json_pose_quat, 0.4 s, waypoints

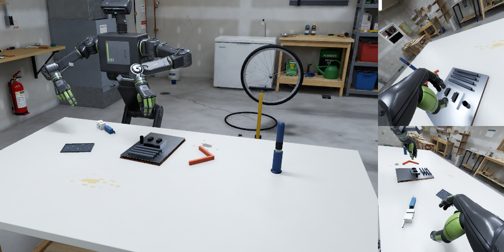R 477 -94 932, -21 34 -92, 80 60 4, 67, tips 15 10 125, 24 91 126, 6 92 126, -10 40 63, -21 39 57. L 559 375 941, 12 6 -99, -62 -78 -12, 22, tips 15 -28 124, 24 -65 125, 6 -65 125, -10 -40 66, -21 -39 59. Base. Camera 2001 1032 1476, -89 -27 -36, -29 96 0
{"right": {"position": [0.477, -0.094, 0.932], "rotation": [0.173, -0.432, -0.879, -0.107], "gripper": 0.067, "thumb": [0.015, 0.010, 0.125], "index": [0.024, 0.091, 0.126], "middle": [0.006, 0.092, 0.126], "ring": [-0.010, 0.040, 0.063], "little": [-0.021, 0.039, 0.057]}, "left": {"position": [0.559, 0.375, 0.941], "rotation": [0.049, -0.941, 0.331, -0.048], "gripper": 0.022, "thumb": [0.015, -0.028, 0.124], "index": [0.024, -0.065, 0.125], "middle": [0.006, -0.065, 0.125], "ring": [-0.010, -0.040, 0.066], "little": [-0.021, -0.039, 0.059]}, "base": [0.000, 0.000, 0.000]}

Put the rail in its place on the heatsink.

{"right": {"position": [0.457, -0.037, 0.898], "rotation": [0.281, -0.347, -0.890, -0.090], "gripper": 0.072, "thumb": [0.015, 0.004, 0.124], "index": [0.024, 0.090, 0.125], "middle": [0.006, 0.090, 0.125], "ring": [-0.010, 0.041, 0.066], "little": [-0.021, 0.040, 0.060]}, "left": {"position": [0.551, 0.342, 0.960], "rotation": [0.063, -0.882, 0.460, -0.076]}}
